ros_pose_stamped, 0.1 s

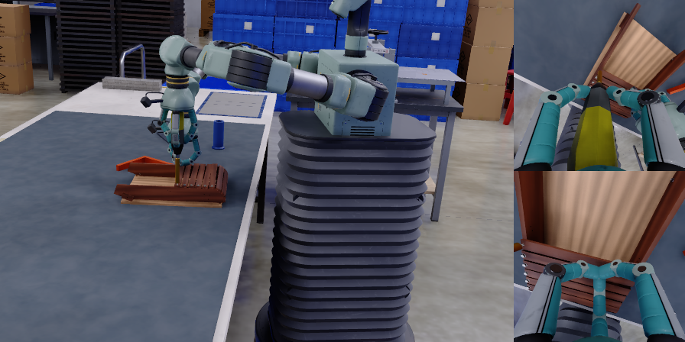R 527 4 72, 1 10 -99, -34 -94 -10, 0, tips 0 -6 132, 5 2 132, -6 4 132. L 536 137 190, 0 -2 -100, 82 -57 1, 27, tips 0 20 144, 19 -12 145, -18 -11 144. Base. Camera 491 1696 652, -11 -94 -33, -99 10 5
right_pose: {position: {x: 0.5269, y: 0.0045, z: 0.0715}, orientation: {x: -0.984, y: 0.172, z: 0.004, w: 0.051}}
right_gripper: {position: 0.0000}
right_thumb: {thumb_x: 0.0000, thumb_y: -0.0060, thumb_z: 0.1317}
right_index: {index_x: 0.0055, index_y: 0.0024, index_z: 0.1316}
right_middle: {middle_x: -0.0061, middle_y: 0.0039, middle_z: 0.1321}
left_pose: {position: {x: 0.5362, y: 0.1368, z: 0.1905}, orientation: {x: 0.886, y: 0.464, z: -0.004, w: 0.008}}
left_gripper: {position: 0.0267}
left_thumb: {thumb_x: 0.0000, thumb_y: 0.0202, thumb_z: 0.1444}
left_index: {index_x: 0.0193, index_y: -0.0120, index_z: 0.1450}
left_middle: {middle_x: -0.0178, middle_y: -0.0113, middle_z: 0.1442}
base: {forward: 0.0000, left: 0.0000, turn_left: 0.000}

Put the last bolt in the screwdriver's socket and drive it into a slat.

right_pose: {position: {x: 0.5268, y: 0.0046, z: 0.0716}, orientation: {x: -0.984, y: 0.172, z: 0.004, w: 0.051}}
right_thumb: {thumb_x: 0.0000, thumb_y: 0.0009, thumb_z: 0.1266}
right_index: {index_x: -0.0043, index_y: -0.0026, index_z: 0.1243}
right_middle: {middle_x: 0.0039, middle_y: -0.0023, middle_z: 0.1240}
left_pose: {position: {x: 0.5362, y: 0.1369, z: 0.1912}, orientation: {x: 0.886, y: 0.464, z: -0.003, w: 0.007}}
left_gripper: {position: 0.0119}
left_thumb: {thumb_x: 0.0020, thumb_y: 0.0002, thumb_z: 0.1334}
left_index: {index_x: -0.0158, index_y: 0.0090, index_z: 0.1160}
left_middle: {middle_x: 0.0093, middle_y: -0.0004, middle_z: 0.1272}
base: {forward: 0.0001, left: 0.0002, turn_left: 0.000}
